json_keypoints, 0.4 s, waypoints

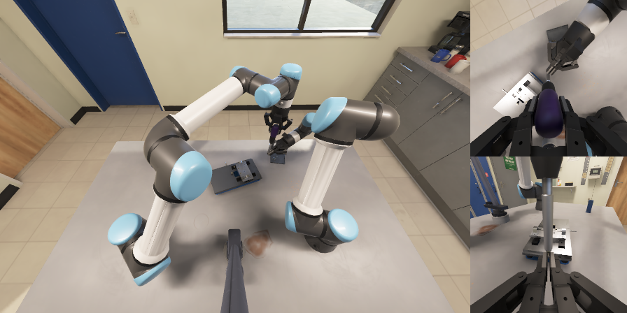R 501 -228 873, -48 84 -24, 87 49 -1, 3. L 490 -210 1069, 0 0 -100, -40 -91 0, 34. Camera -86 -1 1616, 60 -1 -80, -1 -100 0
{"right": {"points": [559.0, -329.3, 902.1, 491.3, -233.8, 873.5, 511.2, -222.5, 873.3]}, "left": {"points": [490.7, -210.0, 1189.2, 479.4, -234.5, 1069.2, 501.3, -185.1, 1069.2]}}

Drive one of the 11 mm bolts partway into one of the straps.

{"right": {"points": [557.7, -328.5, 902.6, 491.3, -232.1, 874.2, 508.7, -222.2, 874.0]}, "left": {"points": [491.5, -209.0, 1188.9, 481.8, -229.9, 1069.1, 499.6, -189.1, 1068.8]}}
